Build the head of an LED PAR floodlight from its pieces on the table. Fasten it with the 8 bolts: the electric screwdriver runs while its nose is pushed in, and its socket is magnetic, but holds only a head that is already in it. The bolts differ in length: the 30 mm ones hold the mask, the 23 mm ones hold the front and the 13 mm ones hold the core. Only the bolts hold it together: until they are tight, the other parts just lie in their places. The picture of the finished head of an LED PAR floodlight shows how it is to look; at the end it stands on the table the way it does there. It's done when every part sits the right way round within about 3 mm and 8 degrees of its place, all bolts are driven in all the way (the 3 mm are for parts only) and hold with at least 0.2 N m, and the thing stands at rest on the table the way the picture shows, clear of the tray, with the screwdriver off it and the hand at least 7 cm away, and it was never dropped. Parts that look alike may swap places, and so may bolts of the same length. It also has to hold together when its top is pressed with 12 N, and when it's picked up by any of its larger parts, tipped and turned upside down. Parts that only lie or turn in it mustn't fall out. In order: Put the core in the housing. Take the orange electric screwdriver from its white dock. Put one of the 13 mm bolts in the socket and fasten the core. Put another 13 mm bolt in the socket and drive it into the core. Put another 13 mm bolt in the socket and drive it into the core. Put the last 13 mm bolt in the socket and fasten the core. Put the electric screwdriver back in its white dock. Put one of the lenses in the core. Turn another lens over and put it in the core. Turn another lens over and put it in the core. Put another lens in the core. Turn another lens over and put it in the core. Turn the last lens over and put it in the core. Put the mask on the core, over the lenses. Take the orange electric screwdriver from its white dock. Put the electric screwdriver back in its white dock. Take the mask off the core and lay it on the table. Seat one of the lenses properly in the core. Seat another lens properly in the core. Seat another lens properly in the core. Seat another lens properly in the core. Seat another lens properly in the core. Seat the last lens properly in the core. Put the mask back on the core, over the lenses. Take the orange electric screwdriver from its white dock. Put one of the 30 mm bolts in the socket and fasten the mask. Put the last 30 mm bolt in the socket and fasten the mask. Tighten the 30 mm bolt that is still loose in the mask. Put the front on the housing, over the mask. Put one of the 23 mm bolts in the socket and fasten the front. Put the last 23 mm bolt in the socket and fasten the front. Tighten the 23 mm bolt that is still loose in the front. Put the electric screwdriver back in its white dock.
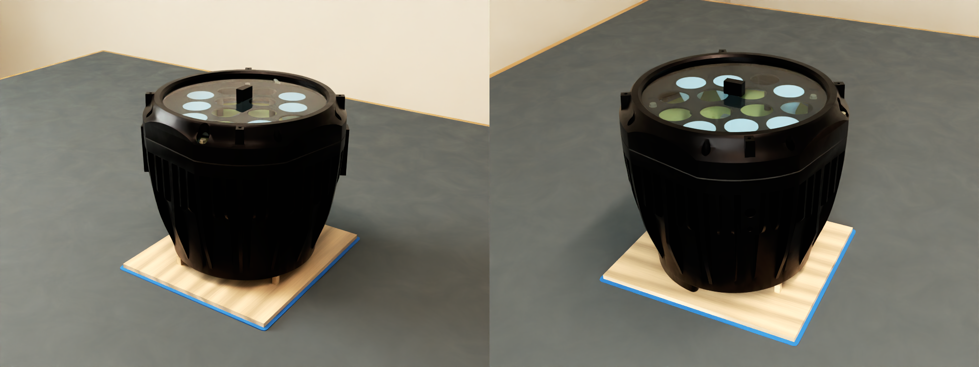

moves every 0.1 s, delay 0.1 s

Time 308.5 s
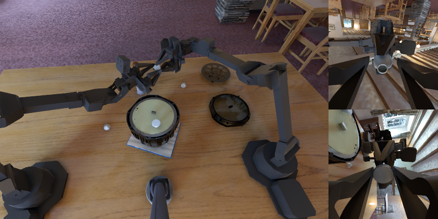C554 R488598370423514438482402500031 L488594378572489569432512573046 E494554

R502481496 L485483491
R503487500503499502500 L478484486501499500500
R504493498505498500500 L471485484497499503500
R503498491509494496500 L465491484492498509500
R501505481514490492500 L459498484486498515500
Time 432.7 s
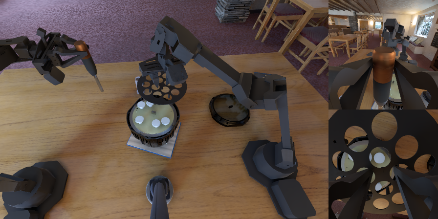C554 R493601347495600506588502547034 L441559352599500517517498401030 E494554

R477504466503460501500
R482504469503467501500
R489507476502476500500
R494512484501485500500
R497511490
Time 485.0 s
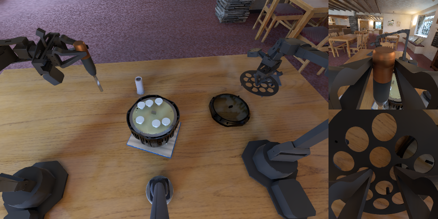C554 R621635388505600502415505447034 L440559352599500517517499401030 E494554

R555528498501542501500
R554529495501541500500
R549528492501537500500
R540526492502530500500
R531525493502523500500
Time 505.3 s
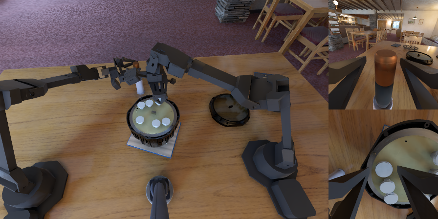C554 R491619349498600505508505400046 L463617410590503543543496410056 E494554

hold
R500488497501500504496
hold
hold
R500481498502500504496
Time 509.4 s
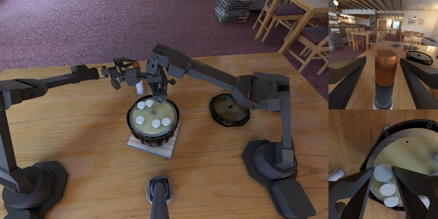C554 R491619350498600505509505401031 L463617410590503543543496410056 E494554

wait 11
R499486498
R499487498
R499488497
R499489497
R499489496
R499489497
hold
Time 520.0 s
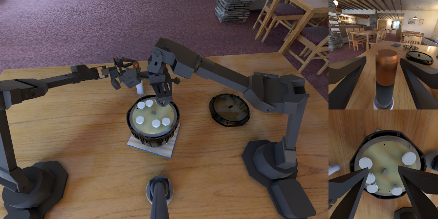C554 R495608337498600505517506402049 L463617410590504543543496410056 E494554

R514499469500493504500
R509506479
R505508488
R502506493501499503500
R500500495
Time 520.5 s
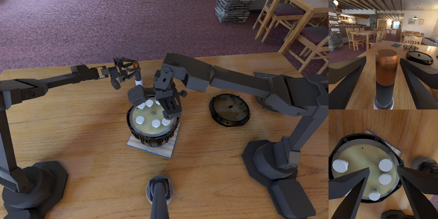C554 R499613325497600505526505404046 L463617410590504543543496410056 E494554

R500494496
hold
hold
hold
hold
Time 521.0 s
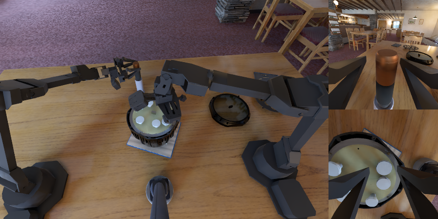C554 R499615325497600505526505404046 L463617410590504543543496410056 E494554

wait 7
R499491498
R497500497
R496508496
R496512496
R497511496
hold
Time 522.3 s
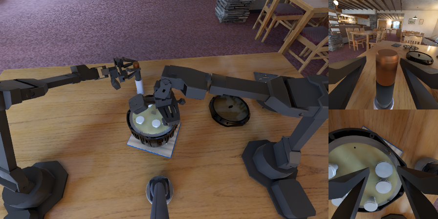C554 R498619324496600505526506404046 L463617410590504543543496410056 E494554

R499500498
R499497498
hold
hold
R499495498500500502496
hold
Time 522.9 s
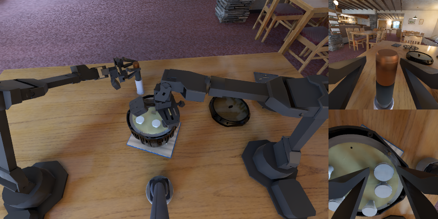C554 R498622324496600505526506404046 L463617410590504543543496410056 E494554

R499494498500500502496
hold
R499493498500500502496
hold
R499493498500500502496
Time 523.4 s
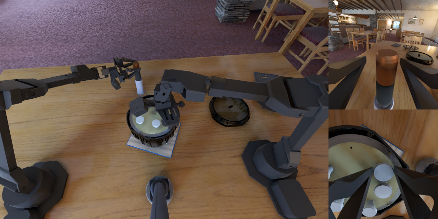C554 R498622324496600505526506404035 L463617410590504543543496410056 E494554

hold
R499493498500500502496
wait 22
R498490498
R497487499
R498484502
R497481504
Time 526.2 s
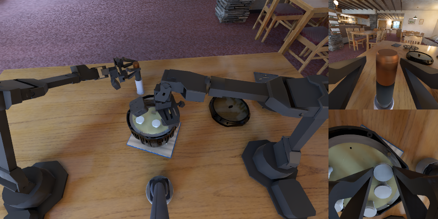C554 R498622324496600505526506404031 L463617410590504543543496410056 E494554

R498481506
R498483506
R498490503
R496497499
R496499498
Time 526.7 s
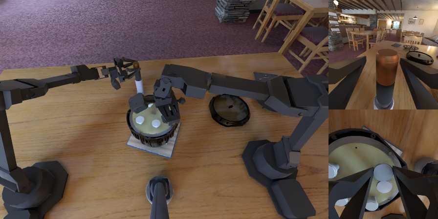C554 R498618325496600505526506404031 L463617410590504543543496410056 E494554

hold
hold
R499497497
hold
hold
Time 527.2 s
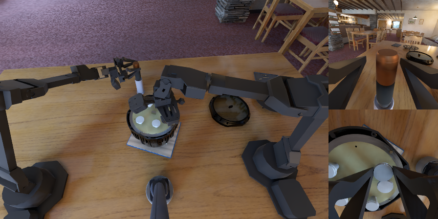C554 R497619325495600505526506404031 L463617410590504543543496410056 E494554

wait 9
R498497497
R498499497
R498502497
R498503496
R498503497
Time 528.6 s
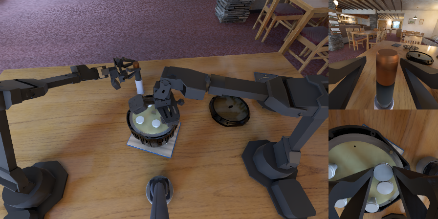C554 R497621325495600505526506404031 L463617410590504543543496410056 E494554

R498502497
hold
hold
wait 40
R499493498
R498488498
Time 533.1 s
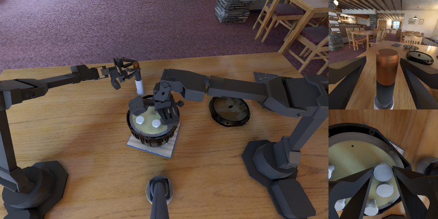C554 R497622325495600505526506404031 L463617410590504543543496410056 E494554

R499483500
R500478503
R501475504
R502475504
R501482502
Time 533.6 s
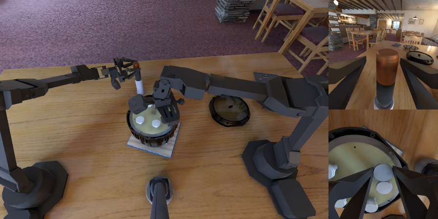C554 R498619325497600505526505404031 L463617410590504543543496410056 E494554

R500490499
R499493497
hold
hold
hold
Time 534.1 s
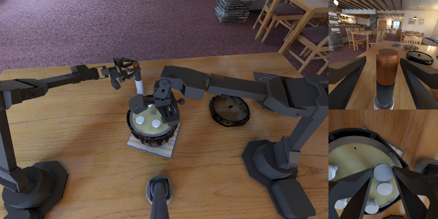C554 R498620325497600505526505404031 L463617410590504543543496410056 E494554

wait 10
R499488497
R497493497
R496497496
R497499496
R498498496
R499496497
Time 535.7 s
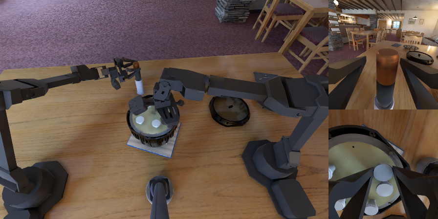C554 R497622325496600505526506404031 L463617410590504543543496410056 E494554

hold
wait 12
R499493498501499502514
hold
hold
hold
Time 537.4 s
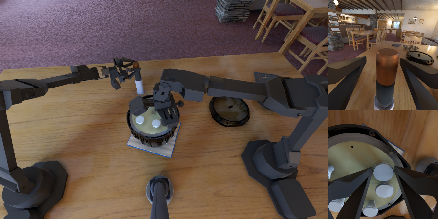C554 R497622325496600505526506404042 L463617410590504543543496410056 E494554

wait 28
R498490498500500503500 L496482501503499498500
R498485498 L491475500505499498500
R497480498501500504500 L483471497506499498500
R497475498 L474468493
R498469501501501505500 L470466486509501500500
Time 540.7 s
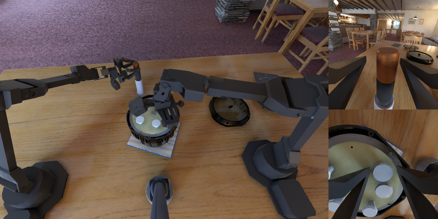C554 R497621325496600505526506404045 L461617410590503543543496410056 E494554

R501463506501503506500 L472467477512504503500
R506459515501508507500 L484468464517510507500
R513458526502515509500 L500468450523516510500
R522458539502522512500 L513469438528522513496
R531460548503528515500 L520471430532526515500
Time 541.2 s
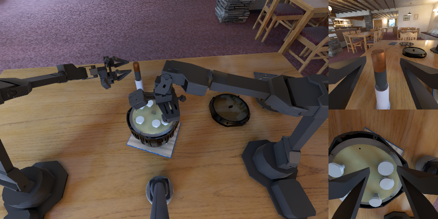C554 R499614328494600506517507402045 L454612399594505534533514407055 E494554

R541466553503533516500 L523474424535529516496
R547471554503536517500 L520477422536531515500
R553474551503537517500 L513482422536532514500
R557477547503537517500 L506486423535532513500
R558480542503535517500 L499490424535532513500
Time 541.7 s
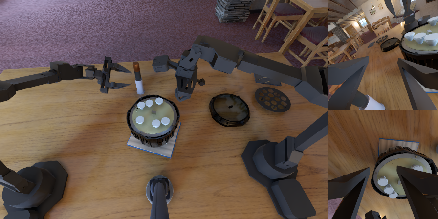C554 R515605348481597515470509405045 L461608371598519501490557418048 E494554

R554482535504531516500 L494493425534533512500
R543485526503525513500 L489496427533534511503
R531488517503518510500 L484499430532535510500
R519490509502511507500 L484499439532536510496
L488498453531537510500
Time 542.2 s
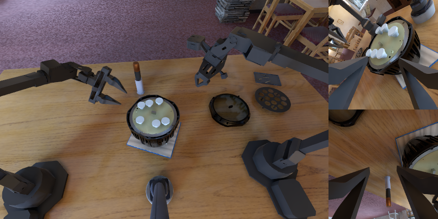C554 R533602360474593526437504423045 L457610344586541471450579463051 E494554

L496496469531538510500
L506492485531538510500
R502491501 L515490498531538510500
L521492507530538511500
L524490513531537512503
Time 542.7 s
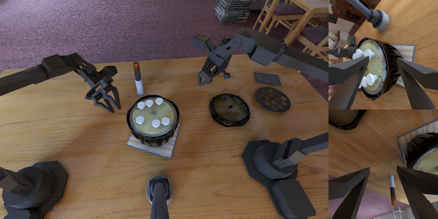C554 R534603361474593526435503424045 L456611335562565455435574518047 E494554

R502491501502501503500 L526488518532536512500
L528485520533535513500
L530482520534534513496
R502490500 L531481518534530513500
L530484514532526512500
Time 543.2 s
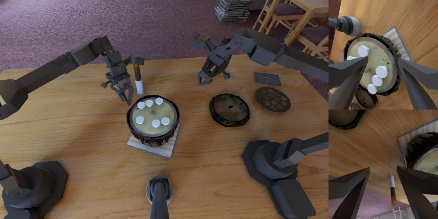C554 R534603361474593526435503424045 L467608342523592469450539577046 E494554

L525492511526520510500
L519503507520514507500
L512508504513508504500
L506507501509504500500
L502505498505501498500
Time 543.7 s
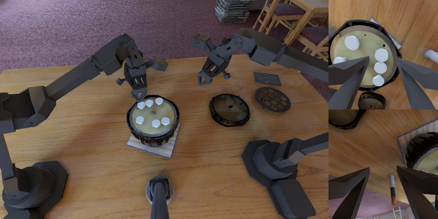C554 R534603361474593527435503424045 L475610345506600493466509594046 E494554

L500501497
L500492497503499496500
hold
hold
hold
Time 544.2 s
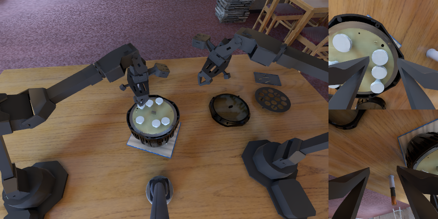C554 R534603361474593527435503424045 L475615345506600494466507594046 E494554

L500483497503500497500
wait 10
L501485495
L502489492
L503494491
L503499492
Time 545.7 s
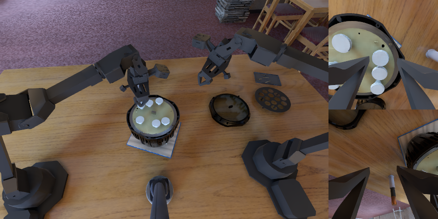C554 R534603361474593526435503424045 L476617344505600494466507594046 E494554

L502498494
L501494496
L500489497502500497496
hold
hold
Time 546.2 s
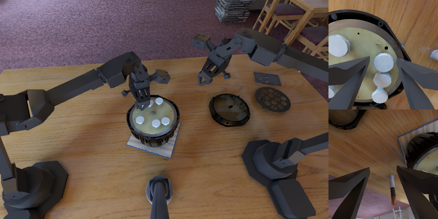C554 R534603361474593526435503424045 L476621343505600494466507594042 E494554

L500484498502500497496
hold
L500484498502500497496
hold
L501484498503500496496
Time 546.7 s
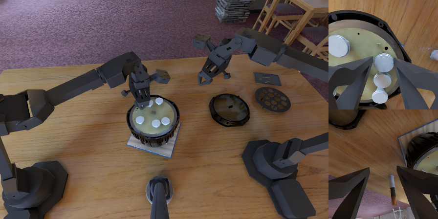C554 R534603361474593526435503424045 L476621343505600494466507594034 E494554

hold
L501484498502500497496
L500484498502500497500
hold
hold
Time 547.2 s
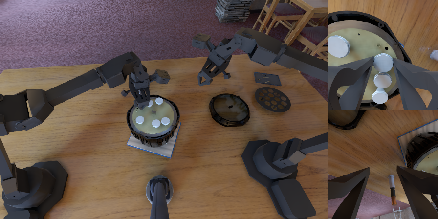C554 R534603361474593527435503424045 L476621343505600494466507594031 E494554

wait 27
L502481499
L502479500
L502479505
L501482510
L501486507
L500490503
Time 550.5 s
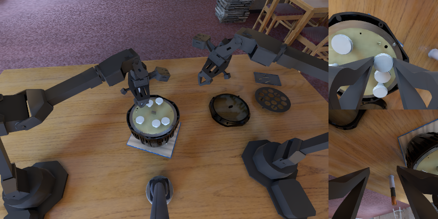C554 R534603361474593527435503424045 L476618344506600495466507594031 E494554

hold
L501491499
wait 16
L501491498
L501493498
L501494497
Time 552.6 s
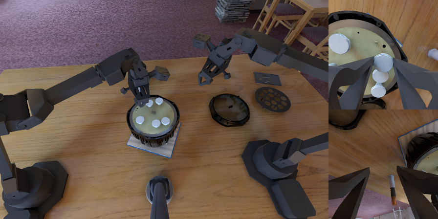C554 R535603361474593527435503424045 L476618344506600495466507594031 E494554

L501494497
L501492498
L501491498
hold
hold
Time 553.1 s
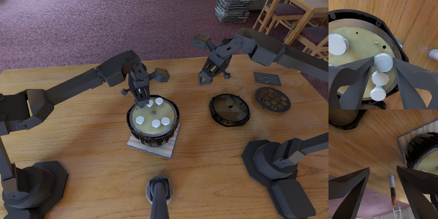C554 R535603361474593527435503424045 L476620344506600495466507594031 E494554

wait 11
L501488498
hold
hold
hold
hold
hold
hold
L502486499
L503484500
L502483503
L501483506
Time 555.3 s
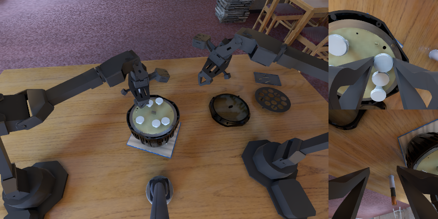C554 R535603361474593527435503424045 L476619344506600495466507594031 E494554

L500487503
L500489500
L500490499
L500490498
hold
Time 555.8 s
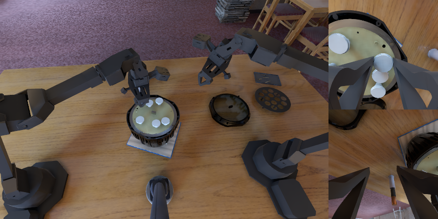C554 R535603361474593527435503424045 L476619344506600495466507594031 E494554

hold
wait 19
L501488498
L501489497
L501490497
L501490498
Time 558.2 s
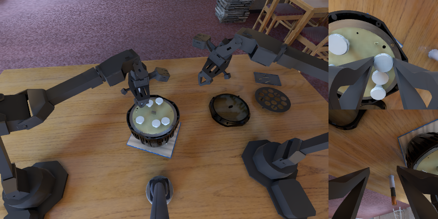C554 R535603361474593527434503425045 L476619344506600495466507594031 E494554

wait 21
L501486498
L502484499
L502483502
L501482506
L501484504
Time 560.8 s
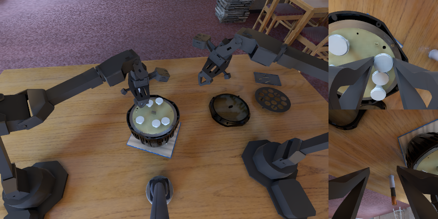C554 R535603361474593527434503425045 L476619344506600495466507594031 E494554

L500488500
L499490498
hold
hold
hold
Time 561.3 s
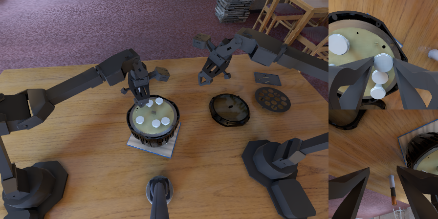C554 R535603361474593527434503425045 L476619344506600495466507594031 E494554

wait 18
L501486498
L501487498
L502489497
L502490497
hold
hold
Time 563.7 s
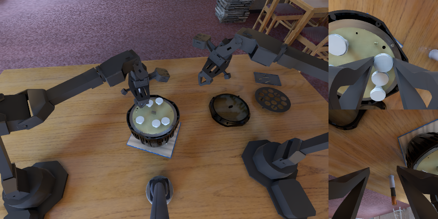C554 R535603361474593527434503425045 L476620344506600495466507594031 E494554

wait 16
L502485498
L503483499
L502482502
L501483505
L501486502
L501489498
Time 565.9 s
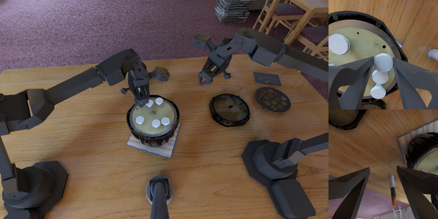C554 R535603361474593527434503425045 L476618344506600495466507594031 E494554

L500489497
hold
hold
L501487497
hold
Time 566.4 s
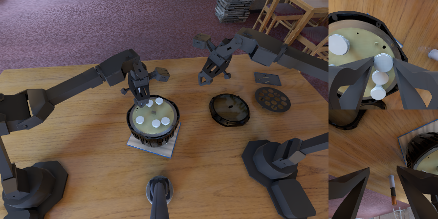C554 R535603361474593527434503425045 L476619344506600495466507594031 E494554

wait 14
L501488497
L502489497
L502490497
hold
hold
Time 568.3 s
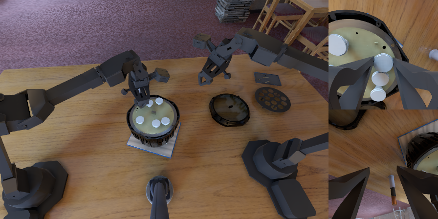C554 R535603361474593527434503425045 L476620344506600495466507594031 E494554

hold
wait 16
L501487497502500497514
hold
hold
hold
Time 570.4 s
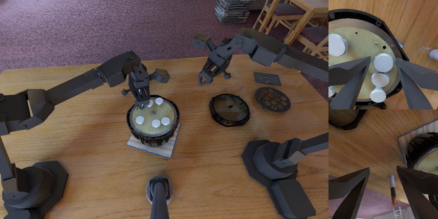C554 R535603361474593527434503425045 L476621344506600495466507594045 E494554

L501485497
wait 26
L502484499
L503483500
L502481501
L502476501502500497500
L502466497502500497500
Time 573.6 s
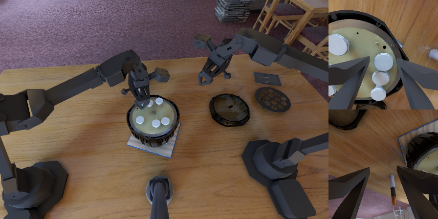C554 R535602361474593527434503425045 L476619344506600495466507594045 E494554

L502457491503499496500
L500456479502497497500
L499458465501495497504
L499461453501492497500
L499471449501491497500
